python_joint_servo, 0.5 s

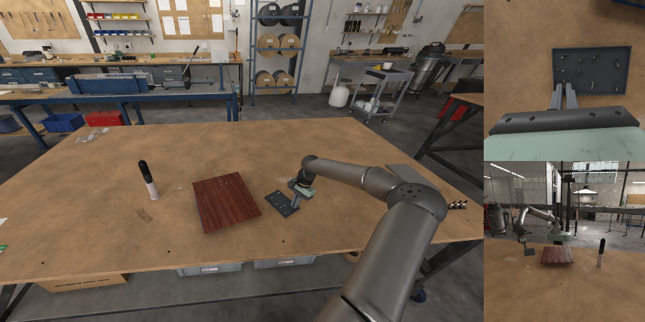R joints 58 64 63 90 -49 70 -108, 558 -158 780, -11 17 -98, 84 54 0, 6. Torso joints 429. Base. Camera 20 142 1455, 80 -7 -60, -9 -100 0
arm.servo_j([1.004, 1.122, 1.100, 1.562, -0.855, 1.217, -1.888])
arm.gripper.move(0.006)
torso.move(0.429)
base.move(0.000, 0.000, 0.000)

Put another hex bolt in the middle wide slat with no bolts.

arm.servo_j([0.955, 0.956, 1.156, 1.617, -0.860, 1.230, -1.766])
arm.gripper.move(0.000)
